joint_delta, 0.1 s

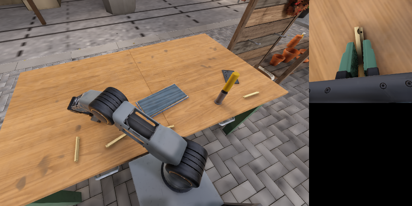R joints -38 61 68 -24 96 -24, 464 219 24, -26 -72 -64, -94 35 -1, 12. Torso joints 405. Base. Camera 9 138 665, 56 -23 -79, -38 -92 0

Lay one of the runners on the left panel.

R501491505499503497497
